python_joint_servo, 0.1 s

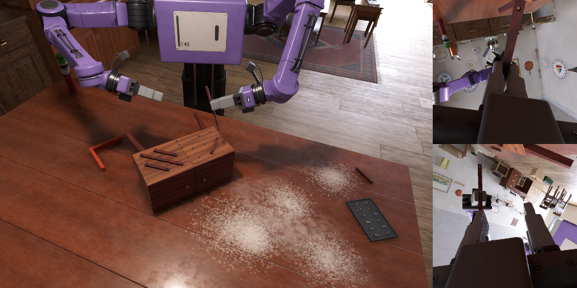R joints 108 73 62 118 -3 -53 69, 435 -116 290, -1 94 -35, -79 -22 -57, 50. L joints 142 19 9 111 81 -71 37, 472 67 294, 0 -94 -33, 93 -13 36, 9. Torso joints 761. Base. Camera 1167 74 785, -73 0 -69, -2 100 3
right.servo_j([1.877, 1.269, 1.079, 2.052, -0.061, -0.921, 1.212])
right.gripper.move(0.050)
left.servo_j([2.480, 0.340, 0.150, 1.931, 1.416, -1.231, 0.646])
left.gripper.move(0.009)
torso.move(0.761)
base.move(0.000, 0.000, 0.000)

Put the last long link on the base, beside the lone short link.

right.servo_j([1.749, 1.186, 1.110, 2.033, 0.206, -0.832, 1.201])
left.servo_j([2.441, 0.417, 0.239, 1.991, 1.510, -1.250, 0.759])
left.gripper.move(0.000)
